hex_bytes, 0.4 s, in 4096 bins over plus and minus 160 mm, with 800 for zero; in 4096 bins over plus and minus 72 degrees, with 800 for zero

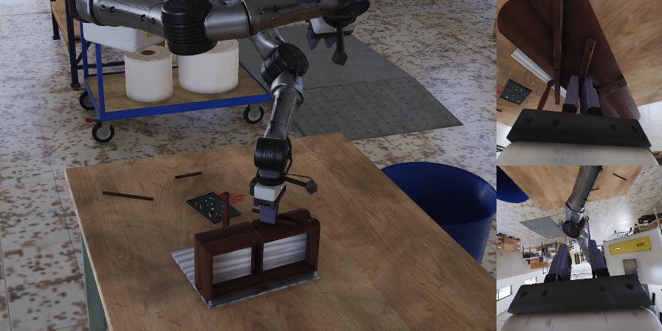R 172 545 1656, -23 74 63, -94 0 -35, 31. L 74 996 1637, 0 100 1, -34 1 -94, 8. Base. Camera 1174, 1 46 89, 100 -2 0

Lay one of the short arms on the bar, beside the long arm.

800800800800800800AC27F180185B800800800FF8800800800
